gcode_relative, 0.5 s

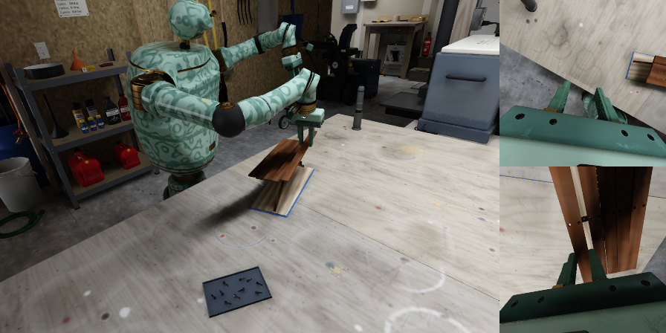R 556 -67 170, 2 12 -99, -99 15 0, 23. L 456 301 281, 23 -4 -97, -17 -98 0, 46. Base. Camera 688 -1007 601, -30 82 -48, 95 31 -6

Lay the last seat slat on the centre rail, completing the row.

T1 G91 G1 X0.2 Y1.8 Z-2.7 A0.1 B-0.1 C0.4 S13.1
